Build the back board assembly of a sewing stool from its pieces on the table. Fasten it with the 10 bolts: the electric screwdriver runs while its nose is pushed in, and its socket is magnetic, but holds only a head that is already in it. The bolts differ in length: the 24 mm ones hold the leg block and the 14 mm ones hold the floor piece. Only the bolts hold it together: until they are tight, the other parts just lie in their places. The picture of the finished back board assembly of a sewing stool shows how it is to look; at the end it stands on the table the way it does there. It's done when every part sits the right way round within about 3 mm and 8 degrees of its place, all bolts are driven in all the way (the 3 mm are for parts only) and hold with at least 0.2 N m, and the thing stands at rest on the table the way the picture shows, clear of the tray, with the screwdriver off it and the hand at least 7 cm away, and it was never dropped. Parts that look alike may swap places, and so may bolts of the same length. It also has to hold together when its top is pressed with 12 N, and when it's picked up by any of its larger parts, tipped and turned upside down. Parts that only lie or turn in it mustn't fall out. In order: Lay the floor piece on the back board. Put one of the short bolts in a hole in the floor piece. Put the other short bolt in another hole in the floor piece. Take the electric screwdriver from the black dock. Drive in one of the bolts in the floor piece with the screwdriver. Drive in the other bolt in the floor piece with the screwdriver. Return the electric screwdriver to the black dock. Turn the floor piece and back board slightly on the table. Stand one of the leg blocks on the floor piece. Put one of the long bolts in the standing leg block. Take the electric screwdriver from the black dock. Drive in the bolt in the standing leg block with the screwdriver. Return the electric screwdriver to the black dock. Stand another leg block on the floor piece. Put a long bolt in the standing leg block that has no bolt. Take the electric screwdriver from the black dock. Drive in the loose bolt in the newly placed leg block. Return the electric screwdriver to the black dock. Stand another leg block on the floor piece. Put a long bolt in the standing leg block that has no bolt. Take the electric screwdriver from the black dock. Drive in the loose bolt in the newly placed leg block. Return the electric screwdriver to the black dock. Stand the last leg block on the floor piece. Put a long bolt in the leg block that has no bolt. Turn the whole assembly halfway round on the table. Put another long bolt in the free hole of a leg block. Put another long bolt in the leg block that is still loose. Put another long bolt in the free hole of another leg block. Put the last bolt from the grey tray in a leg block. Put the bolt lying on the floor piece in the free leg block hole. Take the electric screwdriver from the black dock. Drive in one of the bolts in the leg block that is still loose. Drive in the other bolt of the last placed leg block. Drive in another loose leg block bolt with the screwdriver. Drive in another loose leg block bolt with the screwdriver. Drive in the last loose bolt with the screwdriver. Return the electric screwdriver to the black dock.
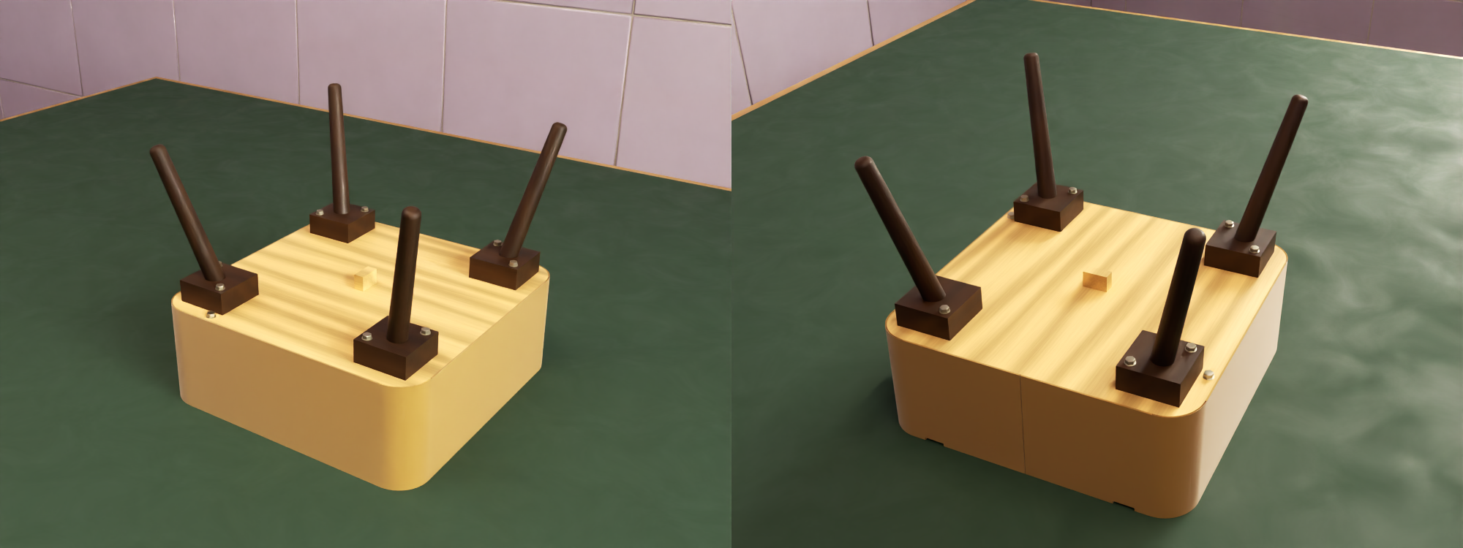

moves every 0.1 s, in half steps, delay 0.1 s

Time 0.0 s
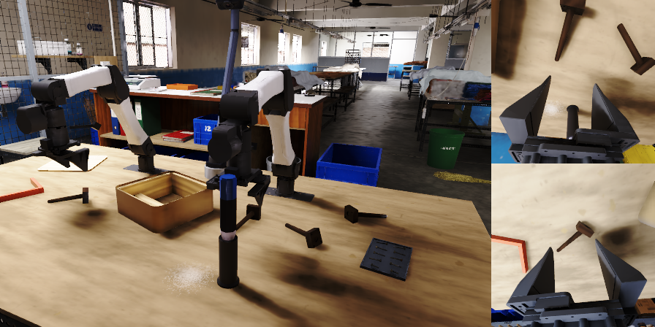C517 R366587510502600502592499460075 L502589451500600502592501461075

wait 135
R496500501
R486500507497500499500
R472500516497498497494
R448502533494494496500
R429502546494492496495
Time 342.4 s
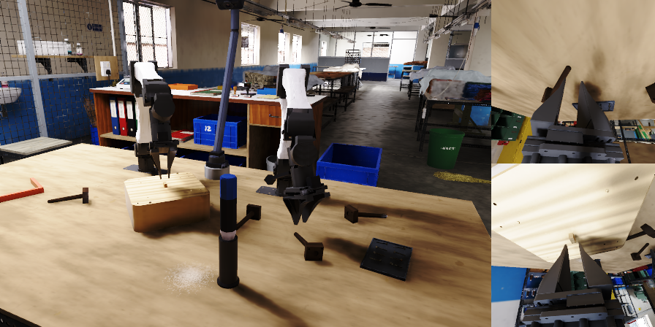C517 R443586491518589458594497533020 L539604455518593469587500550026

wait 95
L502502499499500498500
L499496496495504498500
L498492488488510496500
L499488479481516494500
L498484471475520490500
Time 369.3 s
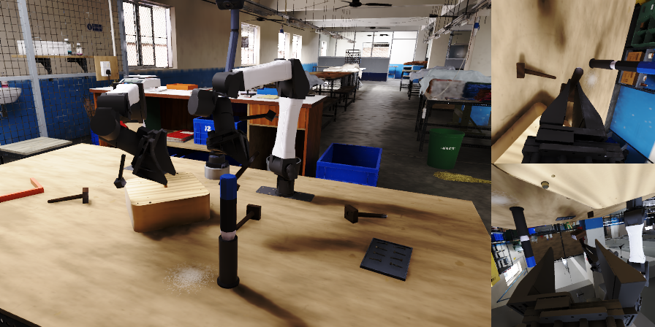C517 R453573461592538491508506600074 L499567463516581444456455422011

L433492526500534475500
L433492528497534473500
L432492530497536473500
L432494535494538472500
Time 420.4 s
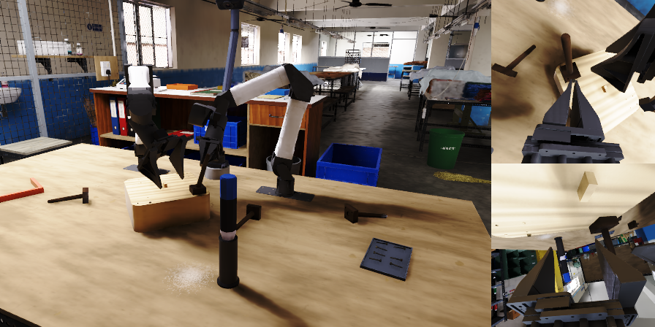C517 R452581473563564457561492579074 L469577489479574436402484513006

L500526487
L500520489
L500516494
hold
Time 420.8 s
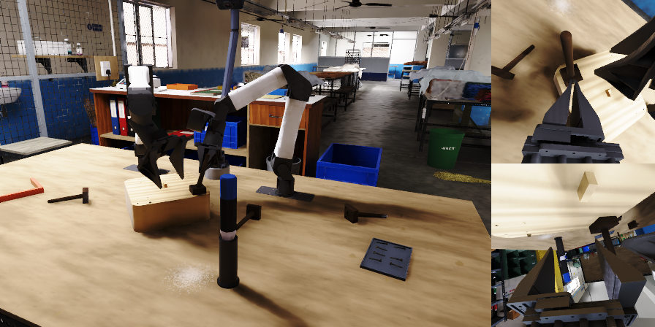C517 R452581473563564457561492579074 L468581486480574436402484513006

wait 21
L502510499
hold
hold
hold
hold
hold
hold
hold
hold
hold
hold
hold
hold
hold
hold
hold
hold
hold
hold
hold
hold
L500508500
L498502501499502496500
L496500499497502492500
L497502499497502491500
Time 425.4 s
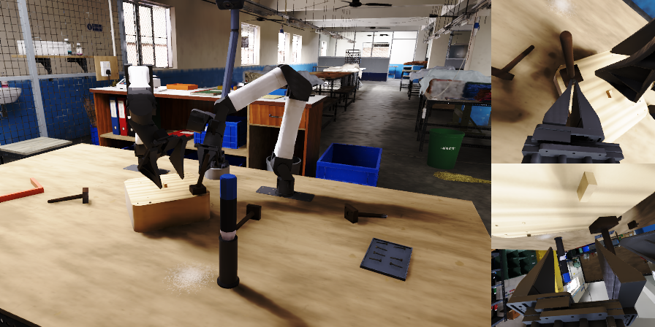C517 R452581473563564457561492579074 L468581486480574435402485513006

L496504501497502491500
L496502501497502491500
L494500502497502491500
L494500500497502492500
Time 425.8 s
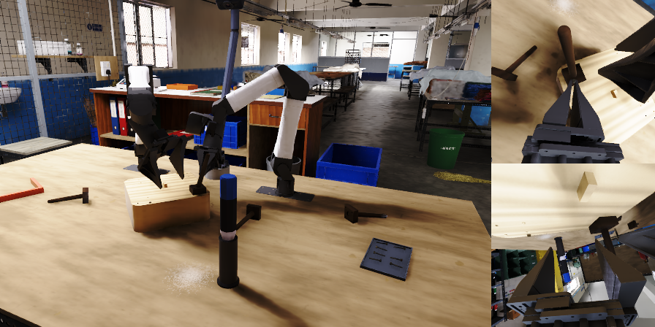C517 R452581473563564457561492579074 L468583487484575435401491514006

L496502499
L498506501497502497500
L500508500497502497500
L502512499
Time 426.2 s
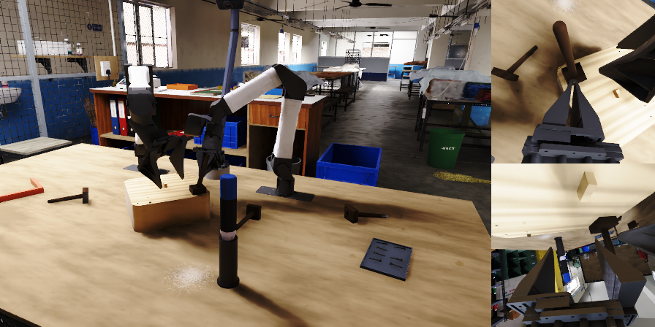C517 R452581473563564457561492579074 L468584487485575435401493514006

L503512501
L503512501
L504510501499500496500
hold
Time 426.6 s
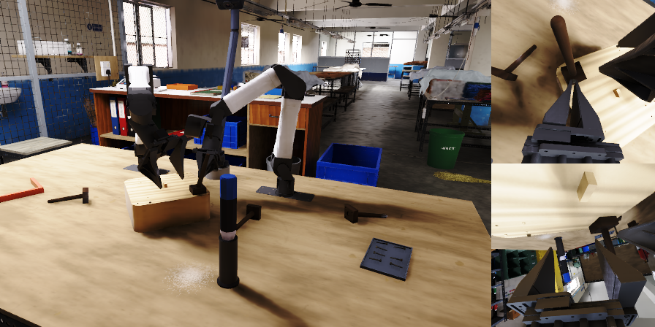C517 R452581473563564457561492579074 L468585487485575435401493515006

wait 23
L504506499499500496500
hold
L503506501
hold
hold
hold
hold
hold
hold
hold
hold
hold
hold
hold
hold
hold
hold
hold
hold
hold
L504508499
L504510499
L504512499499498498500
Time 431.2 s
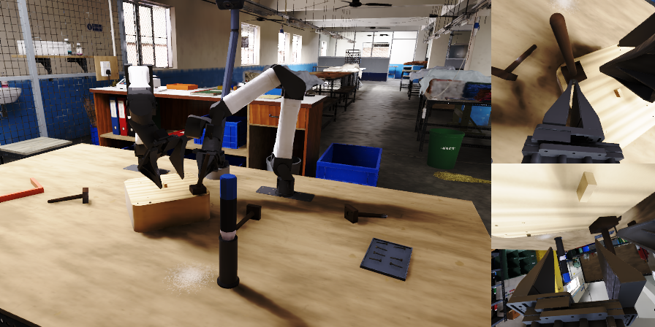C517 R452581473563564457561492579074 L468586487485575435401493515006

L506514498
L506514498
hold
L504510499
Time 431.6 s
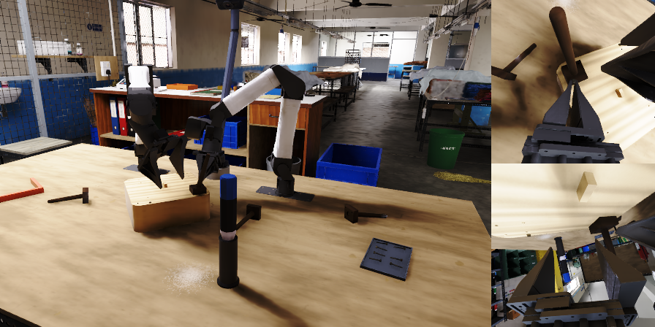C517 R452581473563564457561492579074 L468587487485575435401493514006

L504508499499498498514
L506508498499498498505
L507506495
hold
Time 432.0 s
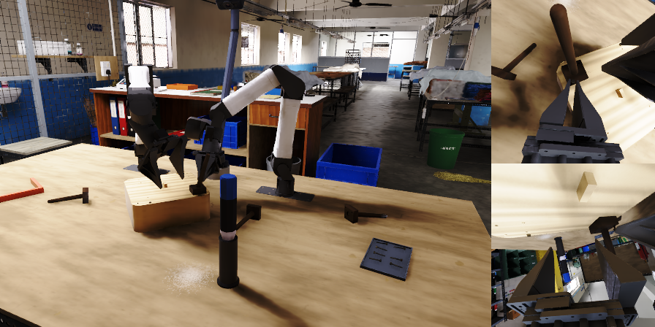C517 R452581473563564457561492579074 L468587487486575435401493514011

L503504497497500499500
hold
hold
hold
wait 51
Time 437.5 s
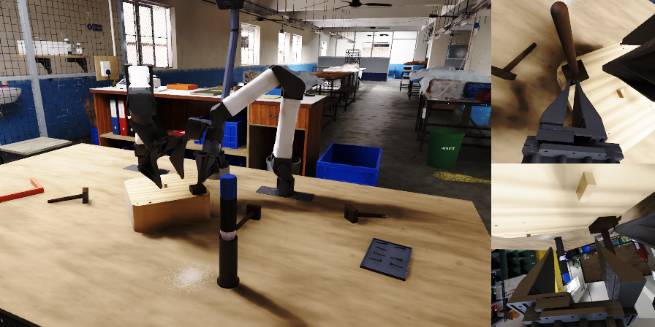C517 R452581473563564457561492579074 L468587486486575435401493514011

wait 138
L501500497
L499494503498500501500
L498486507499500503500
L498478511
L497470516498500505503
L499458522
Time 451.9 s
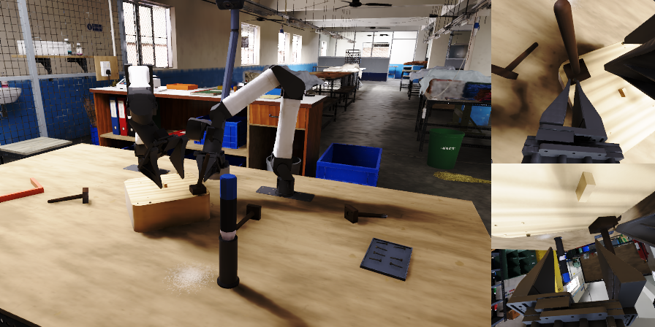C517 R452581473563564457561492579074 L469587488486575435401494514011

L508452529494498508514
L526450537489492512500
L546456545484488516517
L557456548481486524500
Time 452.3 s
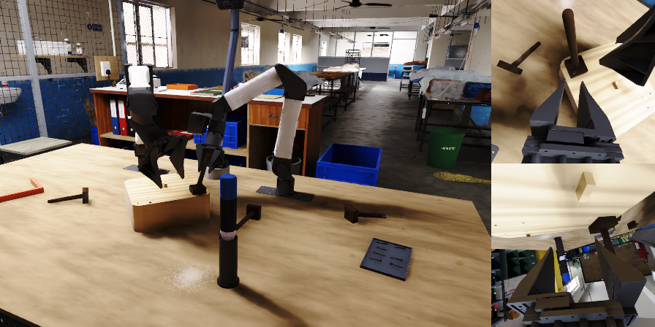C517 R453581473563564457561492579074 L471581493485573434401492513027

L563456546477488531513
L563458539474492535500
L556460533475496538505
L546460528479500542500
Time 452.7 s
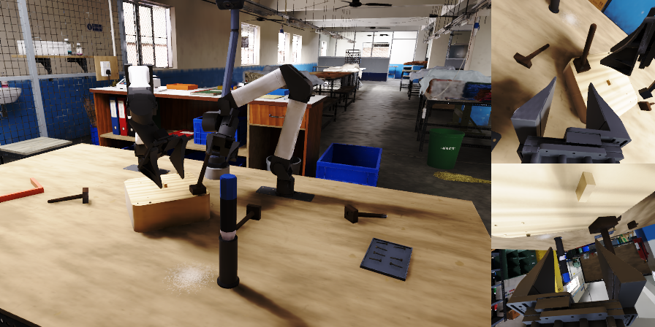C517 R452581473563564457561492579074 L481574502478561424403475508057

L538460523483504542500
L531466517489506540500
L527474510494504536500
L523488500502496531500
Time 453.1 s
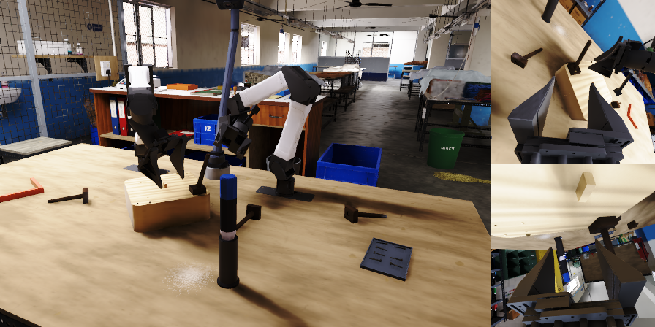C517 R452581473563564457561492579074 L488567507463546419413452512062

L520500491513484525500
L519510481519476519500
L519518476524470515500
L519522474528466513500
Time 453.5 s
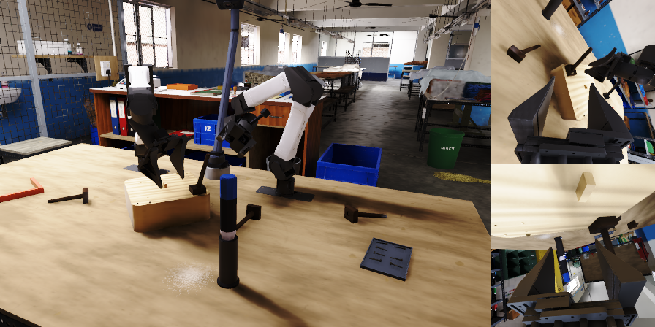C517 R453581473563564457561492579074 L492567506463544418421439503062

L517524477529464515500
L516524479529464517500
L513522483528466520500
L512520485528466520500
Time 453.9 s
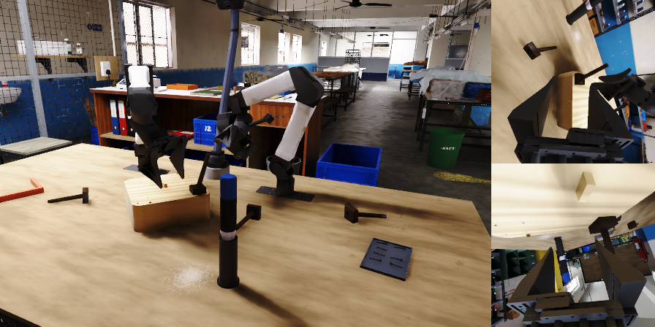C517 R453581473563564457561492579074 L496571501477555420428435476062

L510520486528466520500
L508520487527466522500
L505520485526466525500
L504518486526466525500
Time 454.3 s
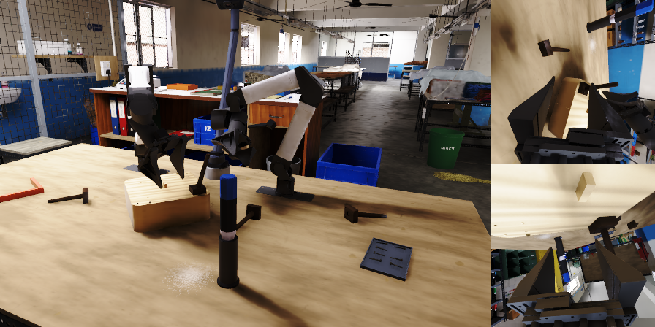C517 R453581473563564457561492579074 L499576497489567426445434449062

L501516485524468525500
L501512485522466526500
L498510484523468528500
L496508482521468531500
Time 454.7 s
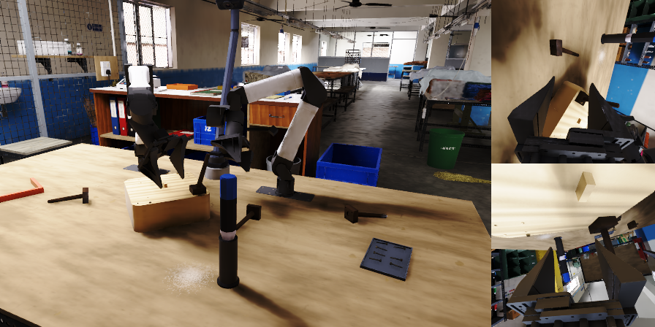C517 R452581473563564457561492579074 L500579495494574433463436433062

L494506483520468531500
L491502480518468532500
L490500478518468532500
L489496474515468535500
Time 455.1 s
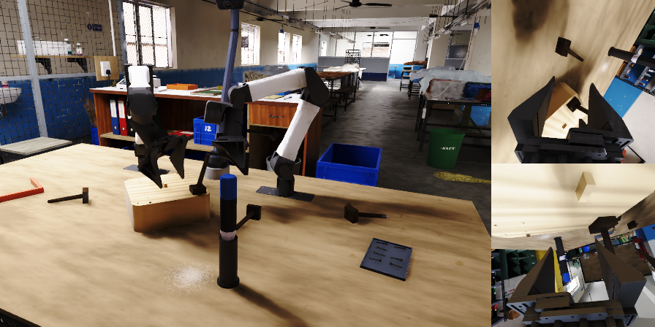C517 R453581473563564457561492579074 L500582491494582443491442419062

L490492472513470536500
L489488468511470536500
L490486465511470536500
L490484461509470537500
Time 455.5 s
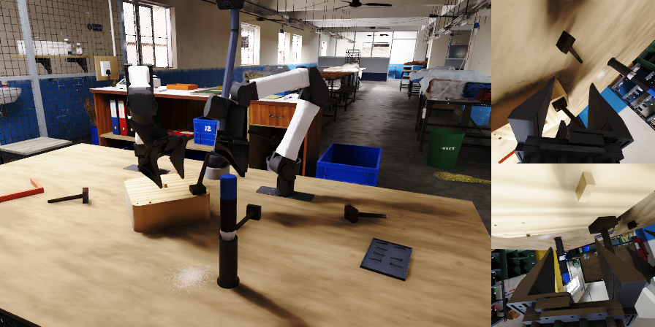C517 R452581473563564457561492579074 L499582486489584448515449415062

L492478458505470538500
L492472454503470539500
L495468451501472540500
L500464447499472539500
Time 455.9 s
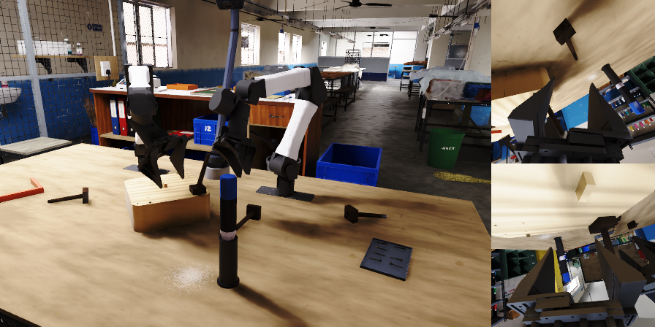C517 R453581473563564457561492579074 L499580479481584449540459418062

L504460446497472539500
L509456442493472541500
L515450440491472539500
L521444440488474538500
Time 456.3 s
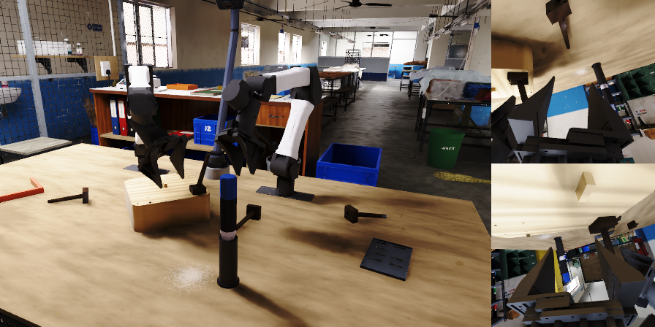C517 R453581473563564457561492579074 L501574468471578444564472429062

L526440436485474537500
L532436436483474536500
L536432441480476535500
L547426441478476533500
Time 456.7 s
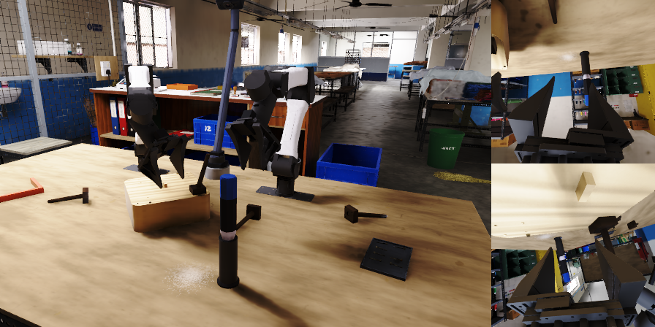C517 R453581473563564457561492579074 L507566457466567434580483442062

L558420441475476532500
L559424439475478530500
L550436438477482525500
L520462431483486519500
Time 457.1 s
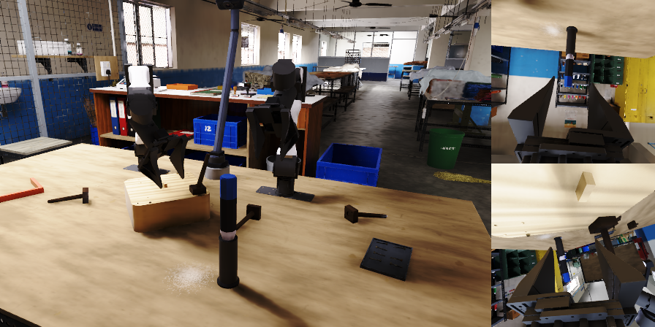C517 R452581473563564457561492579074 L517554447466551421590492457062

L490488423488490513500
L464518417494492508500
L443538418498494505500
L428552424500496506500
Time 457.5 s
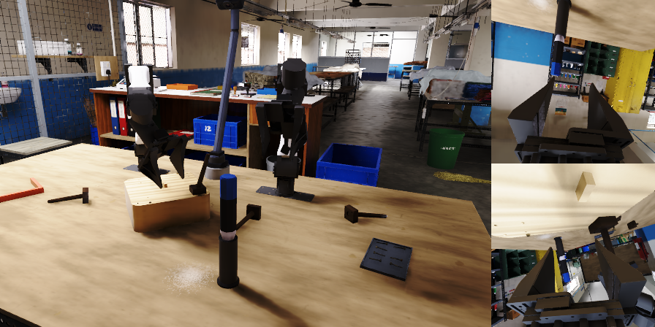C517 R453581473563564457561492579074 L515555433468544416593496463062

L422552430
L424546436498496507500
L428540441496496506500
L442526444496498506500
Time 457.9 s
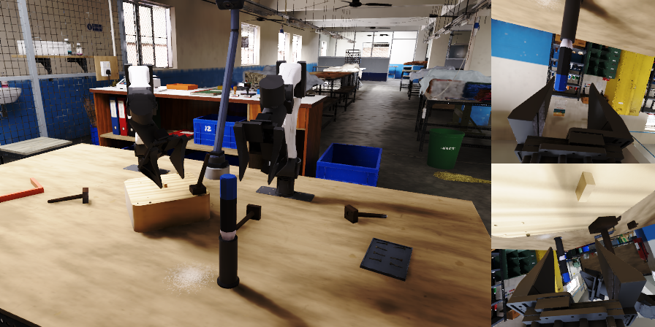C517 R453581473563564457561492579074 L502565421468543416593499464062

L457514450
L473504461
L484500472
L490498482
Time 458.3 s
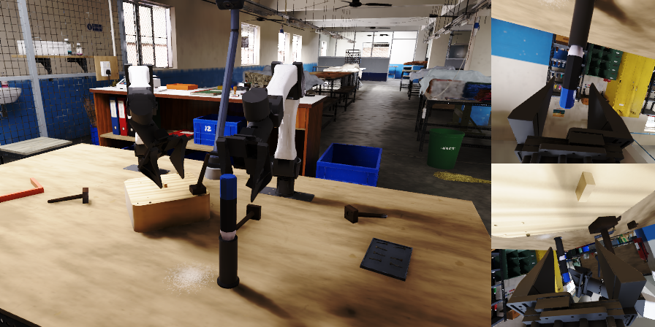C517 R453581473563564457561492579074 L495568414468542415593500464062

hold
L495494491
hold
hold
hold
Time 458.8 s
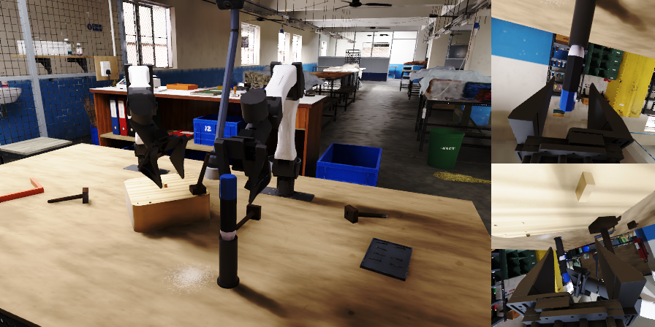C517 R453581473563564457561492579074 L495569413468542415593500464062

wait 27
L495496491498498501497
L493496487
L490496482499498503493
L485496476
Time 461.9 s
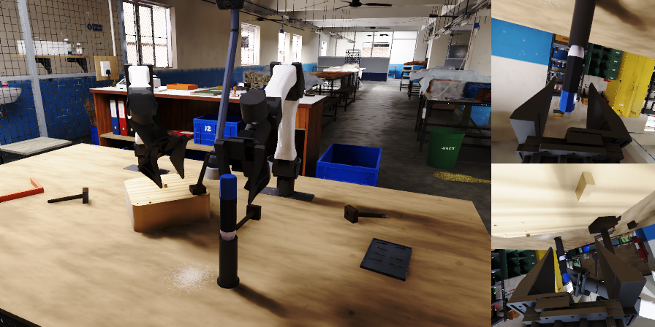C517 R453581473563564457561492579074 L494569412468542415594500465052

L483496470497498503496
L484498466
L485500465
L486500467
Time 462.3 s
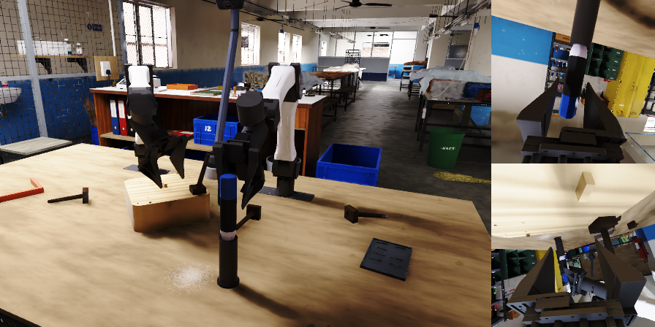C517 R453581473563564457561492579074 L493570408468542415594500465048

L487498470
L489498474
L490498478498498501503
L493498481
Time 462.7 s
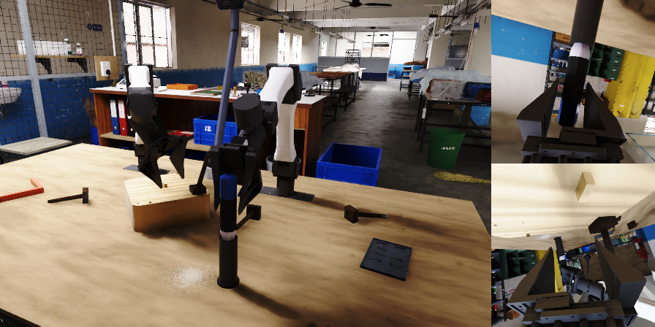C517 R453581473563564457561492579074 L491571404468542415594500465049

L495496485499498503495
hold
hold
hold
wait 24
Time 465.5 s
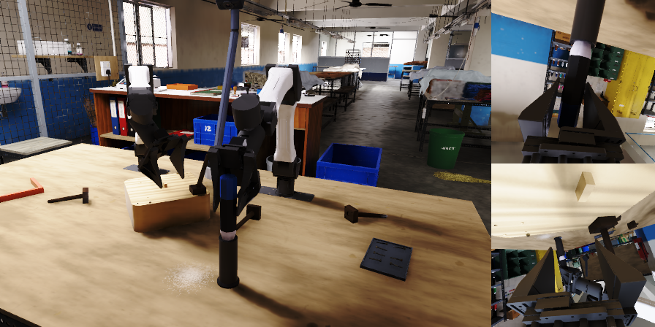C517 R453581473563564457561492579074 L491570402468541415594500465046

hold
hold
hold
hold
hold
hold
hold
hold
L498498494500500500460
L498498494500500500460
L494500496500500500460
L496500495500500500490
L498500494500500500490
L496500495500500500490
hold
hold
hold
L496500495
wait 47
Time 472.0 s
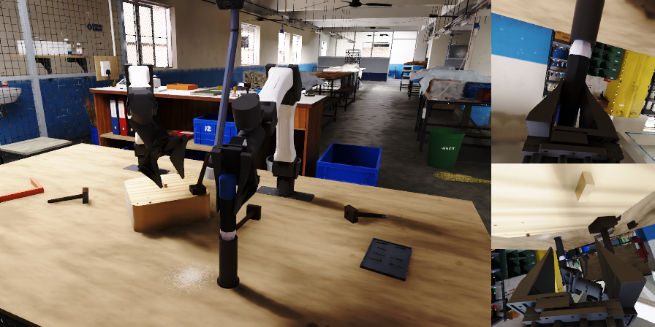C517 R453581473563564457561492579074 L491570402468541415594500465034

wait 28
R499490498498502501486 L496494495498500501500
R500490500499504503500 L495468493492500503500
R499488503500508506460 L494438494486500507500
R497490503501514510460 L492410490480500509500
R495494504503520514460 L491384486476500511500
R495504504504524518460 L493366486474500511500
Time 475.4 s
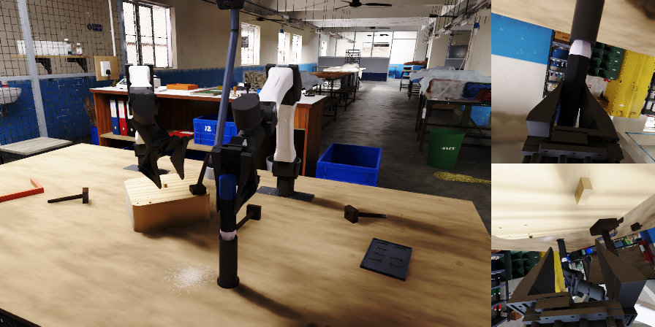C517 R452582474557569455566494575061 L491569402468541415594500465034

R496510501505524520460 L494354483
R502510493503518514467 L496348482472500512500
R506512487500512506500 L495344480474500511500
R507528489501506504500 L495344480475500513500
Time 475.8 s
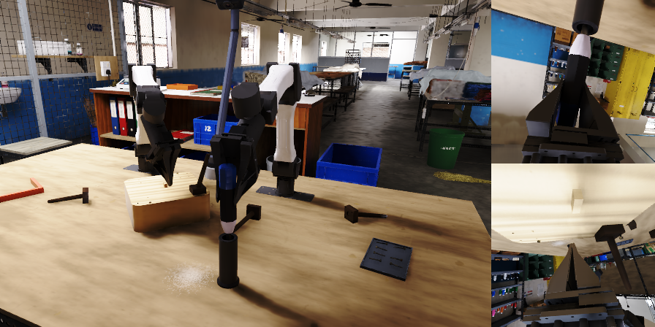C517 R451584474544575450575499566000 L491563402469543415594500466034

R507538495503504503500 L498346482
R506536498 L498354484477500512500
R504528501 L495360491
R503522501 L487352511478504510500
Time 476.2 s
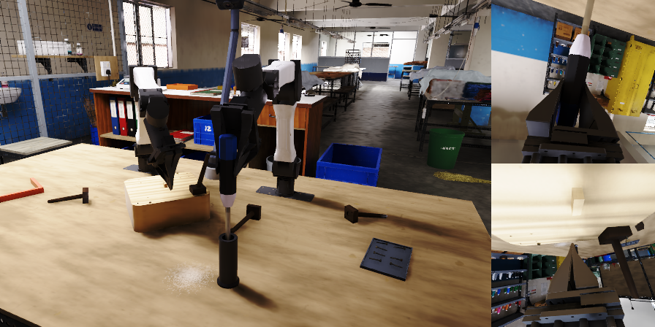C517 R452587473542575449577500564000 L491548402468542415594502466034

L482342534476508511500
L481344555477510512500
L482344574477510512500
L487340589475512513500
